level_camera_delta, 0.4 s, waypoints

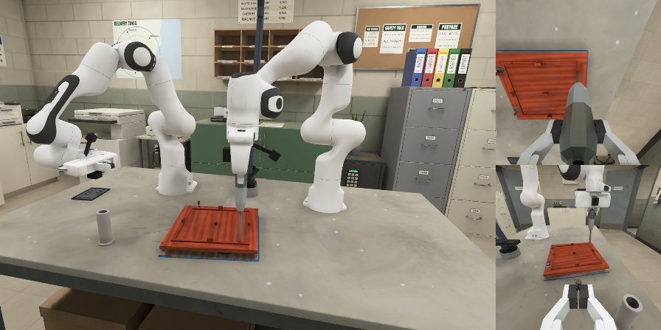R -476 272 968, 98 5 -21, -21 0 -98, 2. L -12 242 786, 0 100 0, -4 0 -100, 34. Camera 494, 1 25 97, 100 -3 0

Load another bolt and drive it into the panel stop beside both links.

R506499492499501495499 L500499500500500500466
